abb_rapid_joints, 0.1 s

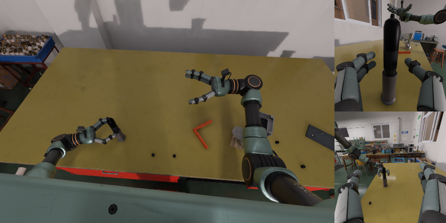R joints 26 6 74 97 -98 10, 532 -47 354, -11 99 0, 99 11 0, 126, tips 0 -74 146, 12 72 147, -12 72 147. L joints 1 31 47 129 -91 -35, 423 309 133, 42 -91 3, -91 -42 0, 65, tips 0 42 146, 12 -41 147, -12 -40 147. Torso joints 811. Base. Camera 123 8 799, 54 5 -84, 10 -100 0
T_ROB_R: MoveAbsJ [26.3,5.7,73.9,96.5,-97.5,10.1], vmax, fine, tool0;
T_ROB_R: g_MoveTo 126.1;
T_ROB_R: Set_thumb [0.0,-73.9,145.9];
T_ROB_R: Set_index [11.5,72.4,146.9];
T_ROB_R: Set_middle [-11.5,72.4,147.0];
T_ROB_L: MoveAbsJ [1.5,30.7,47.2,129.2,-91.0,-34.5], vmax, fine, tool0;
T_ROB_L: g_MoveTo 64.9;
T_ROB_L: Set_thumb [0.0,41.5,145.8];
T_ROB_L: Set_index [11.5,-40.7,146.7];
T_ROB_L: Set_middle [-11.5,-40.4,146.8];
Set_torso [811.1];
Set_base [0.0,0.0,0.0];

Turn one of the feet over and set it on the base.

T_ROB_R: MoveAbsJ [25.8,6.3,76.3,96.8,-97.0,12.1], vmax, fine, tool0;
T_ROB_R: g_MoveTo 117.9;
T_ROB_R: Set_thumb [0.0,-66.9,145.9];
T_ROB_R: Set_index [11.5,65.4,146.9];
T_ROB_R: Set_middle [-11.5,65.4,147.0];
T_ROB_L: MoveAbsJ [1.6,32.5,44.7,130.4,-93.6,-35.6], vmax, fine, tool0;
T_ROB_L: g_MoveTo 74.5;
T_ROB_L: Set_thumb [0.0,44.5,145.8];
T_ROB_L: Set_index [11.5,-43.7,146.7];
T_ROB_L: Set_middle [-11.5,-43.3,146.8];
